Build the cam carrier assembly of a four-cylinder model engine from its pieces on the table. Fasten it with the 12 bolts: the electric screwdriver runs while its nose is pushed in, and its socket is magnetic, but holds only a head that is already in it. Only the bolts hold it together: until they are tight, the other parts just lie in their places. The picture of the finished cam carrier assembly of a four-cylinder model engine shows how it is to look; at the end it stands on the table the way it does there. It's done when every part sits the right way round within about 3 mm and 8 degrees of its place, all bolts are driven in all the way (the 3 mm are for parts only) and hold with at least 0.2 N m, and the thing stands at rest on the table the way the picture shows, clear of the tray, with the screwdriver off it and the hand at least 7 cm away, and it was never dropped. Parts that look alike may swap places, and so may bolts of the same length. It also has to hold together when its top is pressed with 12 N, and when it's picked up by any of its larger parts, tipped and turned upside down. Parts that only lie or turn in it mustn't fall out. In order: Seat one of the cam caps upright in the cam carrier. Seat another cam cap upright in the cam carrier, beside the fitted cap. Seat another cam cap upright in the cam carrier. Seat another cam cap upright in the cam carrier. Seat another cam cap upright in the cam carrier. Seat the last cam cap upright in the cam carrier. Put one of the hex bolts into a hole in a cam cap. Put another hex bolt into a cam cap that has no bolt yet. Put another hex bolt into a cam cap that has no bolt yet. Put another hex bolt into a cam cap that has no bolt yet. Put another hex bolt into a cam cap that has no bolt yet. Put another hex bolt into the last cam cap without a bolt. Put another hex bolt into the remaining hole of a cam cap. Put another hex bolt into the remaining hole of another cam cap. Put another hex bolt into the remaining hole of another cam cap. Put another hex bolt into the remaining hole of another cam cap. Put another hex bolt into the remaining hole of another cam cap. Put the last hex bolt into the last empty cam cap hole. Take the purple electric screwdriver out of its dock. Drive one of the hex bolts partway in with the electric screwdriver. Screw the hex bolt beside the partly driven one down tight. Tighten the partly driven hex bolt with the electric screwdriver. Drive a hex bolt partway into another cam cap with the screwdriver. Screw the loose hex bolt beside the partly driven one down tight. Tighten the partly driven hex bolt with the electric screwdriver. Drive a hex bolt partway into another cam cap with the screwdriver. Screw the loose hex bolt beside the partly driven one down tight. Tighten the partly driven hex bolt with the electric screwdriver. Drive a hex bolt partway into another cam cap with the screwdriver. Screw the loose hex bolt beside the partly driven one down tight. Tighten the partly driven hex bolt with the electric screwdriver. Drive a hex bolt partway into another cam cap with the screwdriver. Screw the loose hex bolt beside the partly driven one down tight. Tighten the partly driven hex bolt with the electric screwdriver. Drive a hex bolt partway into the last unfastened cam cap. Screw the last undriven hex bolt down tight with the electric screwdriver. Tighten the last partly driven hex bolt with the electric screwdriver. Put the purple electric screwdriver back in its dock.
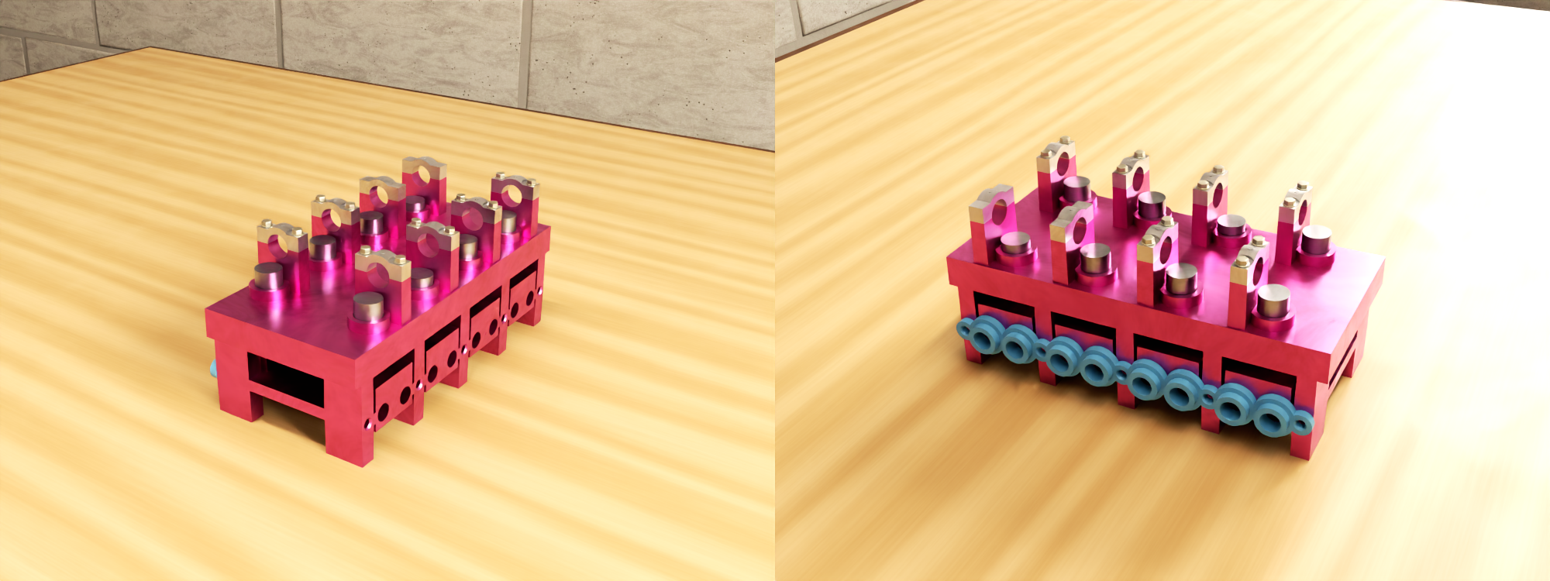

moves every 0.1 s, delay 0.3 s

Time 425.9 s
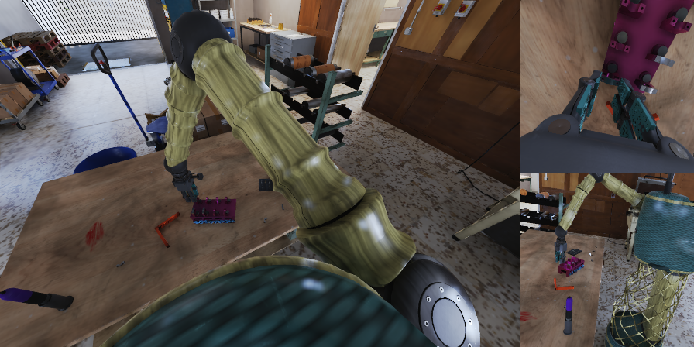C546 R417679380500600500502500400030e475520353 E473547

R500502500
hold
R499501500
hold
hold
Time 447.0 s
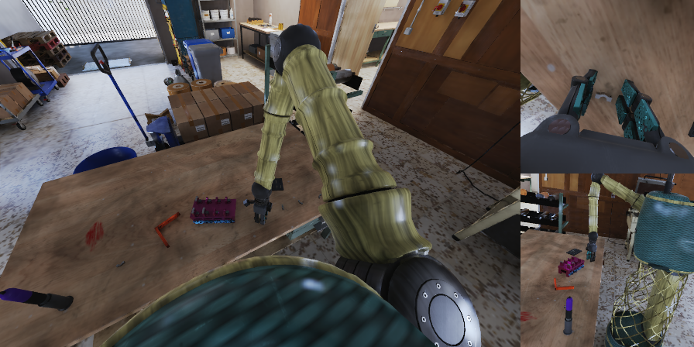C546 R505703365500600501532499595044e526528380 E473547

R500501500
R500500500500500500489
hold
hold
hold
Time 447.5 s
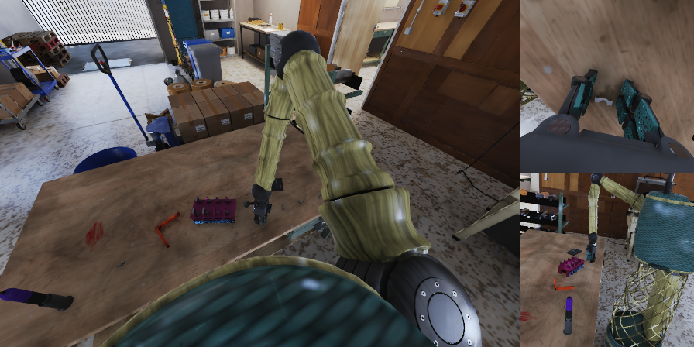C546 R505705365500600500532500595044e526530381 E473547

R500500499500500500494
hold
hold
hold
hold
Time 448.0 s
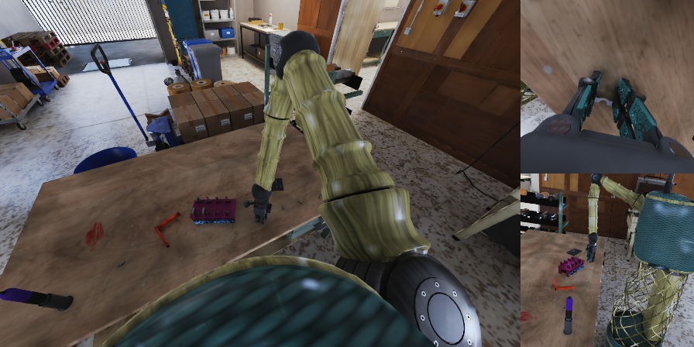C546 R505705364500600500532500595030e526530381 E473547

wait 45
R499499500
R499495500499500501500
R498488500497499503500
R496479500494497506500
R494470500492494509500
R493460501490492513500
R492453502488490517500
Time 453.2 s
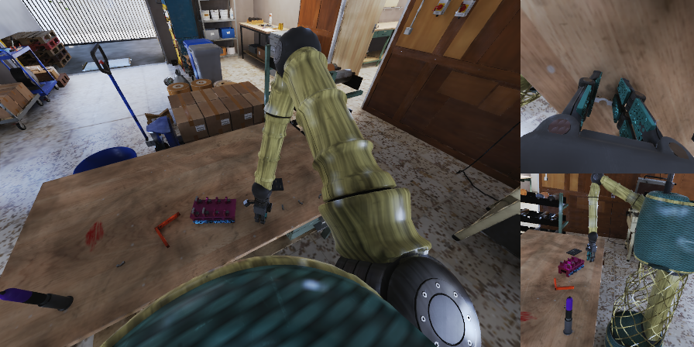C546 R504701364497600497531504595030e526524379 E473547

R492448502488489520500
R492451503489490523500
R493463502492491525500e564492501
R495481501495492527500e573514511
R495501501499493528500e573537519
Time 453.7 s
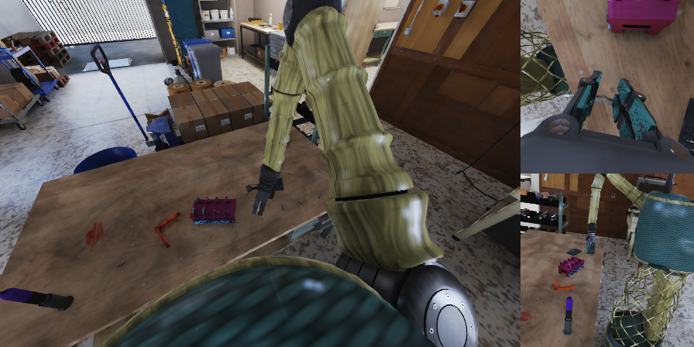C546 R500678366471593477510527596030e538505371 E473547

R494518500502495528500e566555523
R495533498505497527500e558570524
R496541498507499526500e549577521
R498542498509501524500e541577517
R499540499510503522500e534573511
